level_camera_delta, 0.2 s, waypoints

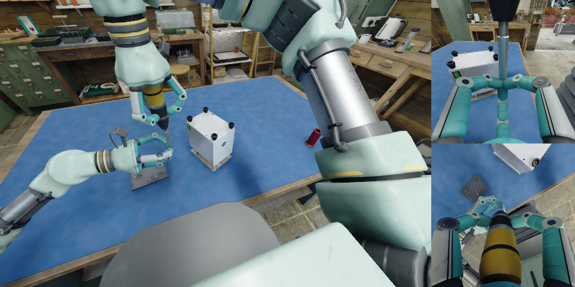R -129 213 288, 3 100 2, 73 -1 -69, 31, tips 0 -29 134, 21 9 133, -16 8 131. L -131 343 296, 90 18 40, 43 -49 -76, 0, tips 0 7 133, 7 -5 133, -6 -4 133. Base. Head -19 47. Camera 567, 0 73 68, 100 0 0

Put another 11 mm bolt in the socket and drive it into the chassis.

R499500499500539500486t500516492i479487483m517492488 L500500500499500500500t500496497i494504496m505504496 B500500500 E501500
